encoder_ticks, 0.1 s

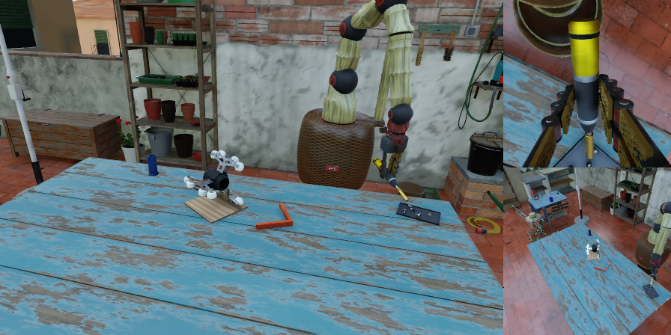R joints -35 5 48 111 20 27 -15, 278 227 92, -23 2 -97, -51 85 14, 30. Torso joints 253. Base. Camera 1643 -17 664, -89 -22 -41, -25 97 2
1648,2106,2590,3316,2277,2353,1879,30,253,0,0,2048

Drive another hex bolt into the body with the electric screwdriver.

1648,2107,2591,3315,2277,2351,1879,0,253,0,0,2048
